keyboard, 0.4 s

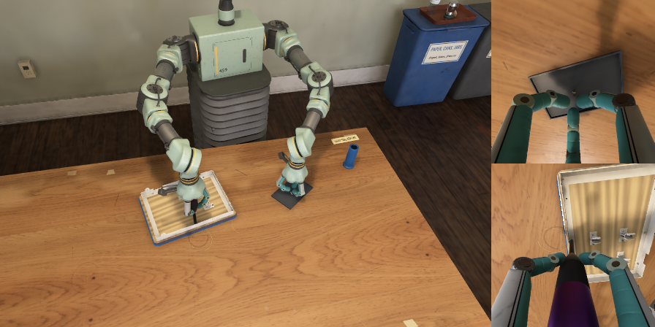R -160 1036 766, -1 100 3, 20 -3 98, 24, tips 0 -22 144, 17 8 144, -17 8 144. L 198 1138 924, 0 100 0, 49 0 87, 12, tips 0 14 133, 12 -7 133, -12 -7 132. Base. Camera 1165, 1 73 68, 100 -2 0

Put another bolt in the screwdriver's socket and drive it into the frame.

R> f1 x14 L> x1
